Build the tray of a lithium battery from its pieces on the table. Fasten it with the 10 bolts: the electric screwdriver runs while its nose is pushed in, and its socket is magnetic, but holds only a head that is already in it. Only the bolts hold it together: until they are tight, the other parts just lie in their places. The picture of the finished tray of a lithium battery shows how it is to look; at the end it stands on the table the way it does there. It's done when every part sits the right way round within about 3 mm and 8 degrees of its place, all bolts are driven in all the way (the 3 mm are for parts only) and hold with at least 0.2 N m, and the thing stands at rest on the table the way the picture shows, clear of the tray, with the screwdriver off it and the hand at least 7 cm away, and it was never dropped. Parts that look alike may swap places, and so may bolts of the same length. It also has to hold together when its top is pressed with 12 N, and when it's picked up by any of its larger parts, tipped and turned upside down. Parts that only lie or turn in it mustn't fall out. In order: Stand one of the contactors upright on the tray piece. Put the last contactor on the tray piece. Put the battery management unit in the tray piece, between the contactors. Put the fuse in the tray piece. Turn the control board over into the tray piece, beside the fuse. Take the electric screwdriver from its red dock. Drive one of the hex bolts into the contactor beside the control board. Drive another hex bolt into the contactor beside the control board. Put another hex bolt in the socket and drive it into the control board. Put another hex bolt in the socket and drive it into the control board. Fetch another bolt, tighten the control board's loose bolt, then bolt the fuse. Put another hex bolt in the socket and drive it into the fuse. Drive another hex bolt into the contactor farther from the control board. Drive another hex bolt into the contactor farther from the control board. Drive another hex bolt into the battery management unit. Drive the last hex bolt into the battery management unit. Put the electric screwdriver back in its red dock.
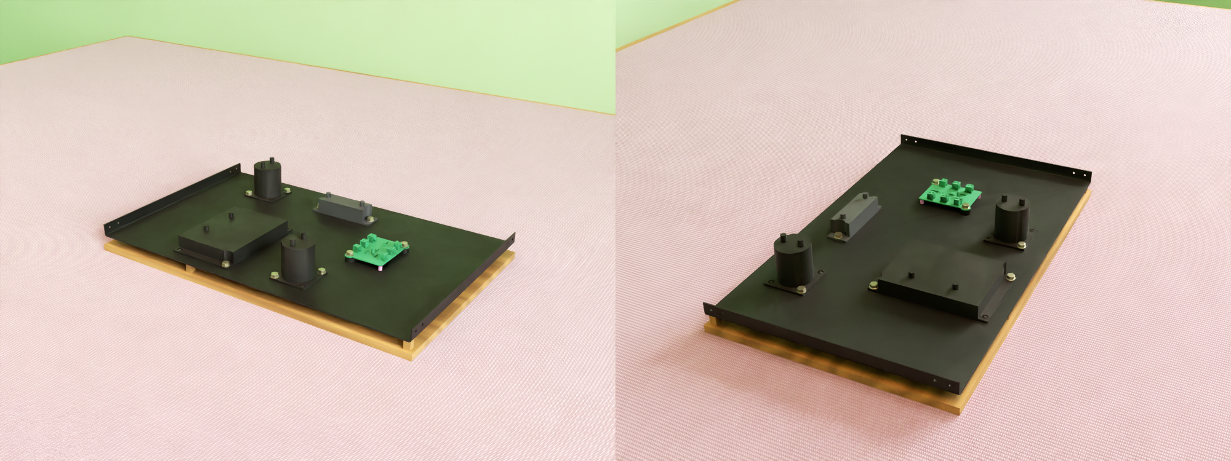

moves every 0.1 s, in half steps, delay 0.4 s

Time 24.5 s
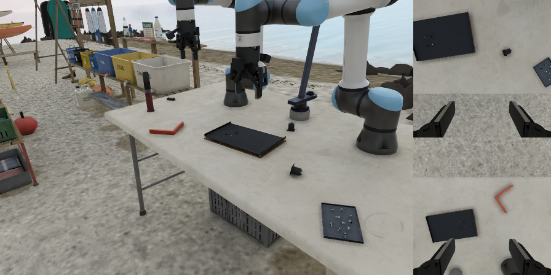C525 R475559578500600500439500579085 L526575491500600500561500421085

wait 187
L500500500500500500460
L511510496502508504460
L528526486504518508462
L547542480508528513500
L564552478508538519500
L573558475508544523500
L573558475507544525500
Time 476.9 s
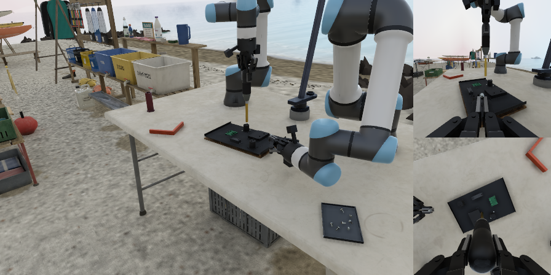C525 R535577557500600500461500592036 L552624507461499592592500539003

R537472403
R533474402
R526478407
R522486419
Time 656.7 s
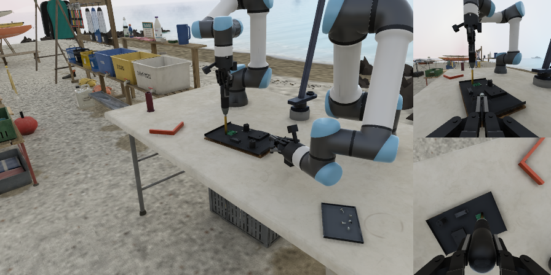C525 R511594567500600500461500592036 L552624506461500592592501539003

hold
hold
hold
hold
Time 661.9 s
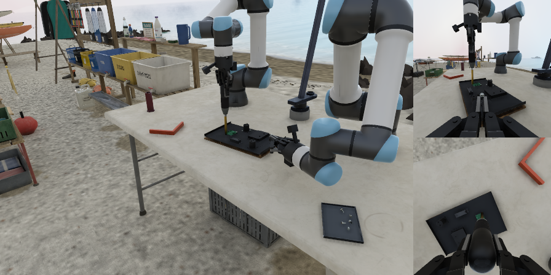C525 R511594567500600500461500592036 L552624506461500592592501539003

hold
hold
hold
hold
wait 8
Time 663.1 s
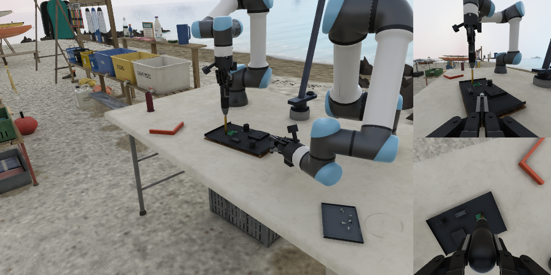C525 R511594567500600500461500592036 L552624506461500592592501539003

hold
hold
hold
hold
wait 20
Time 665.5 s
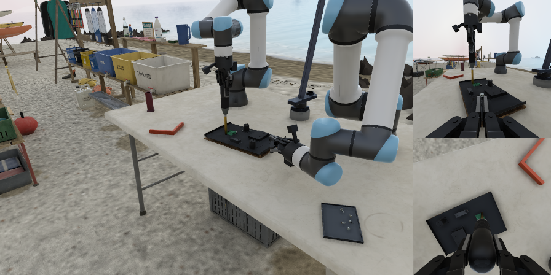C525 R511594567500600500461500592036 L552624506461500592592501539003

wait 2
R502502501
R502496501
R500488500
R498478499
R501456496
R507438490
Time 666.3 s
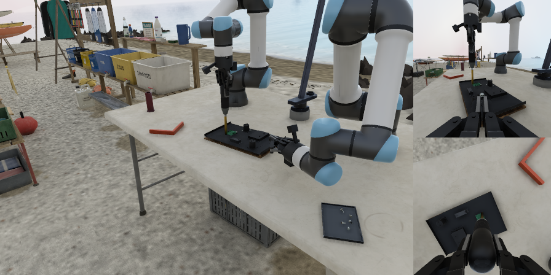C525 R511594567500600500461500592036 L552624506461500592592501539003

R516438475
R530452453
R545464433
R554470421
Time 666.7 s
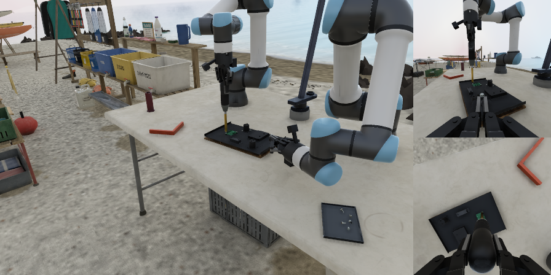C525 R511589567500600500461500592036 L552624506461500592592501539003

R556474417
R554474418
R552472417
R554474418
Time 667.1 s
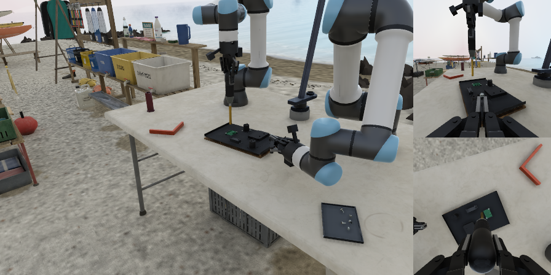C525 R518578558500600500461500592036 L552624506461500592592500539003

R554474421 L499500502
R554472421
R554472421
R552472419
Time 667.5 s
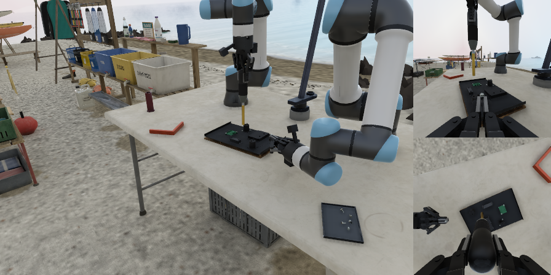C525 R531572537500600501461499592036 L552624506461500592592501539003

R546480427
R538492439
R525506459
R516516479
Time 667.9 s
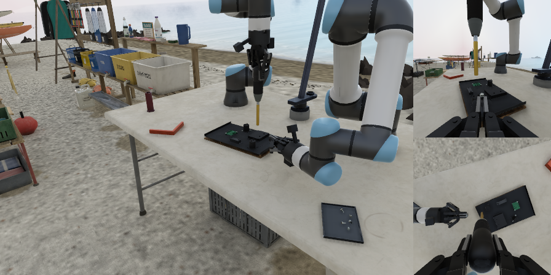C525 R542566521500600500461500592036 L552624506461500592592501539003

R508518493
R503514500
R500508503
hold
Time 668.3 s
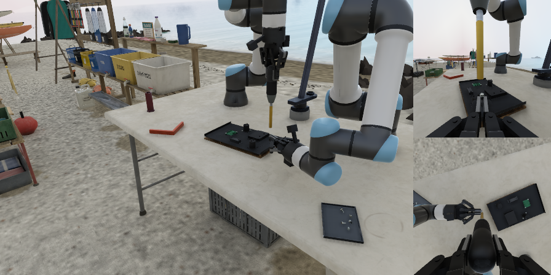C525 R550565508500600500461500592036 L552624507461500592592501539003

hold
hold
hold
hold
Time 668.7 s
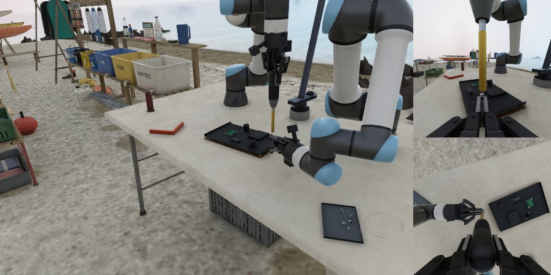C525 R552568508500600500461500592036 L552624506461500592592501539003

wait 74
R499502502
R497506500
R497508500
R499506502
R499506502
R499506502
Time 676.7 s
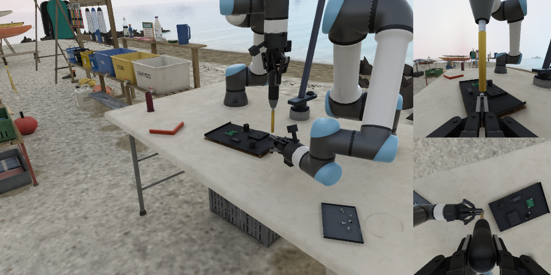C525 R551569508500600500461500592036 L552624506461500592592501539003

R500504500
R500502500
hold
R500502500
